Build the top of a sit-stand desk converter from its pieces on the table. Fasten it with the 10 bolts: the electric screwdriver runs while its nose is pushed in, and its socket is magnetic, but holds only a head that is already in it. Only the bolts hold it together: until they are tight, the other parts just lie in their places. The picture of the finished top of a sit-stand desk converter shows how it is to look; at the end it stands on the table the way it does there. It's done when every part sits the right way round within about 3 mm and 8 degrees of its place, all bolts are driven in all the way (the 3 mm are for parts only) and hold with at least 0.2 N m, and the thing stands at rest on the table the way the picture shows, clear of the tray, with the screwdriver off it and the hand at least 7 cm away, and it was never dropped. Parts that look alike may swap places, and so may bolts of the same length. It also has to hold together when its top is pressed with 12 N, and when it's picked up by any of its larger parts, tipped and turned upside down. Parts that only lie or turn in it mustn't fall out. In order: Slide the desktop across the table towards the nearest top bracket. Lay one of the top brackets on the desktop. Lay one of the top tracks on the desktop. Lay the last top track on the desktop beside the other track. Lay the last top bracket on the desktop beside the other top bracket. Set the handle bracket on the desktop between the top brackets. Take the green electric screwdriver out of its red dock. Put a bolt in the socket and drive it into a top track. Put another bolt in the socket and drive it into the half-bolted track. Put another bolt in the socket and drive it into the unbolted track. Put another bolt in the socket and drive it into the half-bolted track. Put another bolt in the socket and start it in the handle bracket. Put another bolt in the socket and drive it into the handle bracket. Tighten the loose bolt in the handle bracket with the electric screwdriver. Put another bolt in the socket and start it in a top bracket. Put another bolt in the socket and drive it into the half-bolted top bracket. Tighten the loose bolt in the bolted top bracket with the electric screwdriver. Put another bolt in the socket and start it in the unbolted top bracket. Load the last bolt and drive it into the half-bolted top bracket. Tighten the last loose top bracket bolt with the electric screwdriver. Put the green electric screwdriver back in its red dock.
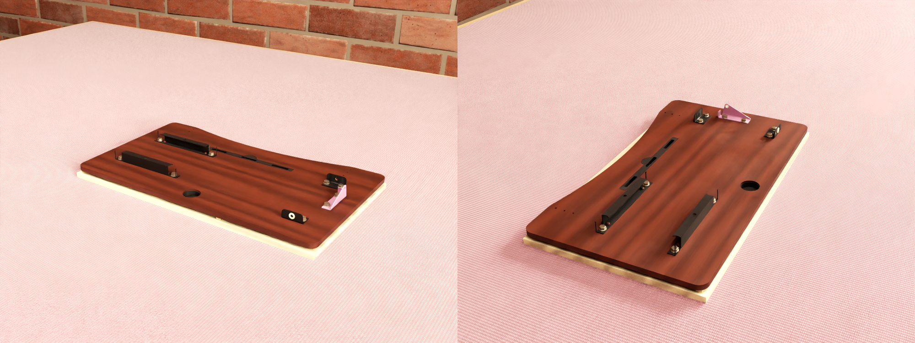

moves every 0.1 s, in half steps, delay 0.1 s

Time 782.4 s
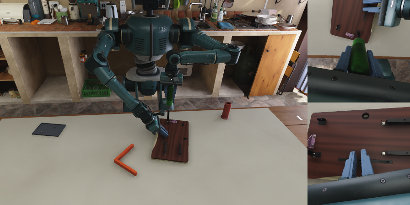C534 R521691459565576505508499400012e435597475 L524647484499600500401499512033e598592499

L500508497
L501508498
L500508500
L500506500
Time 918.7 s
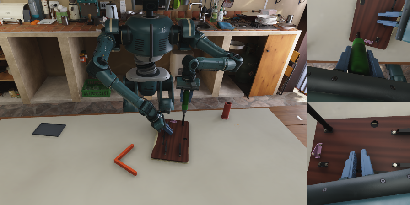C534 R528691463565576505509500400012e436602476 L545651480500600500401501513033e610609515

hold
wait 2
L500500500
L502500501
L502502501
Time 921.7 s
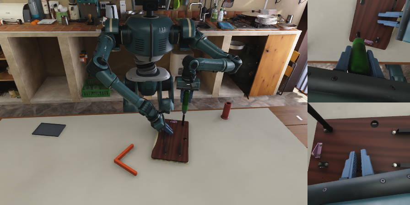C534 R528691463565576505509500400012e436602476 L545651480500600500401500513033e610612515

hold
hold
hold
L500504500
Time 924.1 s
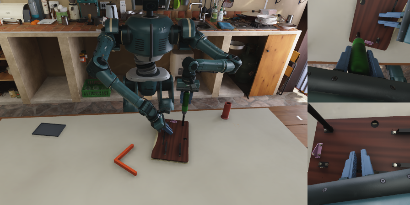C534 R528691463565576505509500400012e436602476 L545653480500600500401500512033e610612516

hold
hold
hold
hold
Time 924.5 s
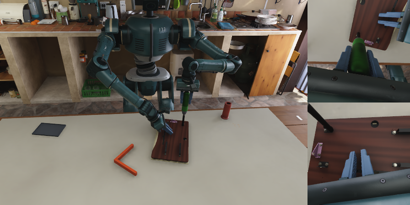C534 R528691463565576505509500400012e436602476 L545653480500600500401501513033e610612516

hold
Le497520508
hold
hold
hold
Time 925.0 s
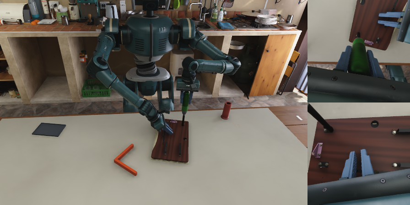C534 R528691463565576505509500400012e436602476 L545653480500600500401501513033e609614516

hold
hold
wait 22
R501502498 L500508500
R501504498 L500500500e506490499
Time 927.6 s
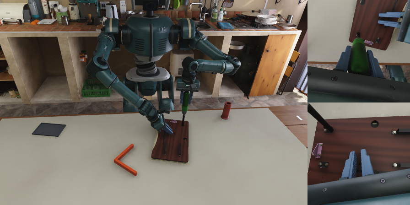C534 R528691463565576505509500400012e436602476 L545653480500600500401500513033e609614516

R500506500 L500492500
L500486500e508480496
L500480500e507472493
L500466500e507462490
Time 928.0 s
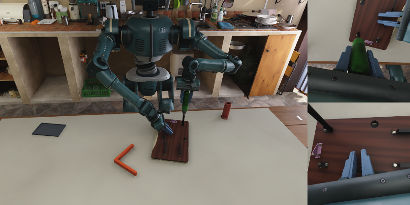C534 R528691463565576505509500400012e436602476 L545651480500600500401500513033e610612515

L514462505
L543462516e537466531
R499498502 L571464529
R497480500 L585462532
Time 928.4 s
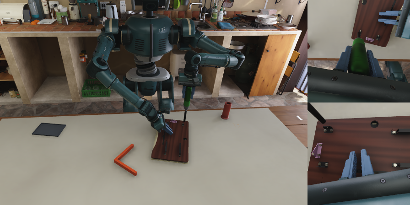C534 R528691463565576505509500400012e436602476 L549644482500600500401500513033e614605517

R496460499 L590462533
R492448501 L590460533
R476446502499500504500 L587462533
R446448506500500510500 L587464533
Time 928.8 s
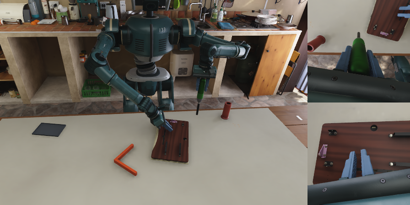C534 R527684463565576505509500400012e434595475 L568636488500600500401500513033e625597535

R423452508499500514500 L587464536
R413454508499500519500 L588462539
R413454508499500519500 L589462537
R415454508499500519500 L590470533
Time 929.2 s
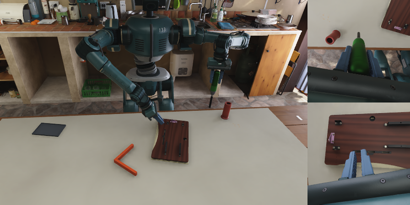C534 R510672465555583504508499400012e425573477 L589628497500600500401500513033e631587560

R415454508500498520500e451438526 L589478530
R411452507500498520500e431458531 L590486533
R406452506499500519500e410478539 L581498531
R403452504498500520500e404494544 L558516525
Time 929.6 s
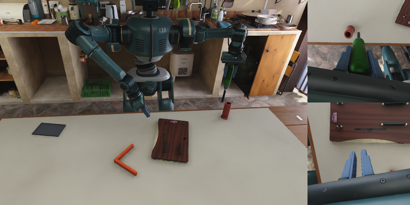C534 R494663467545589504509500400012e416564482 L606624503500600500401500513033e630582573

R402452503498500520500e402506550 L535530516
R402454503499500519500e407516554 L515540506
R403454504500498520500e413524555 L503544502
R403454504499498522500e423528555 L500544500
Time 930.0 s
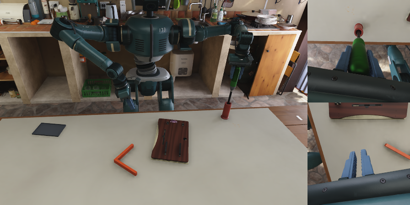C534 R474652468533594502508499400012e395564492 L615630507500600500401500512033e629579580

R402452506499500522500 L500544500
R405452508499500519500e445508559 L500546500
R405452508499500519500e451514558 L500546500
R406454506499500522500 L500544500
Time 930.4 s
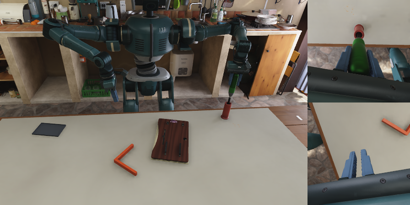C534 R454642469519598501509499400012e381567505 L615640507500600500401500513033e629579580

R415456505500500520500 L499540502
R425462505500500517500 L499534502
R438470504499500514500 L499522502
R456480503500500510500
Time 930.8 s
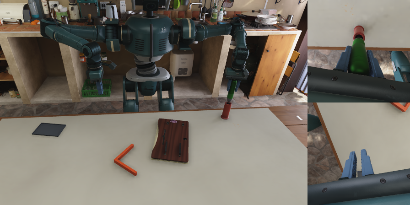C534 R436633470506600500509499400012e373569516 L615649507500600500401500513033e629579579

R473488503 L500500500
R487496501500500503500
hold
hold
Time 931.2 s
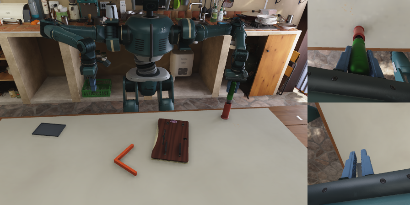C534 R429630471501600500509500400012e371570519 L615651507500600500401500513033e629579579

hold
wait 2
L500502500
L501508498
L500510497
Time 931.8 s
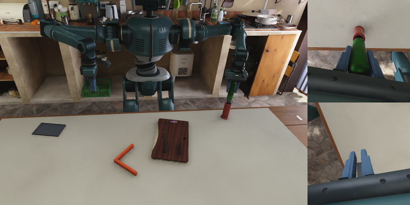C534 R429630471501600500509500400012e371570519 L615651507500600500401500513033e629579579

L500510497
L500508500
L499506502
L499504502
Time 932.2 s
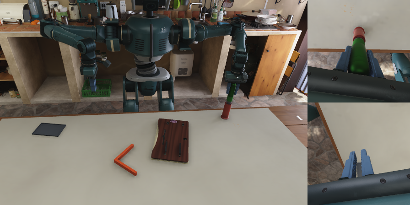C534 R429630471501600500509500400012e371570519 L615653506500600500401500513033e630579578

L499506502
L500506500
L499506502
L500498500500500500500
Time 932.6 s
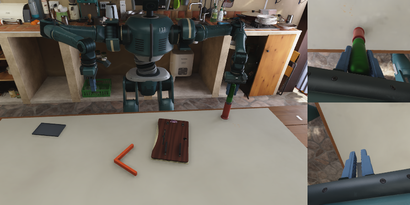C534 R429630471501600500509500400012e371570519 L615654506500600499401500513033e630579577

hold
hold
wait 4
L500500500500500500534
hold
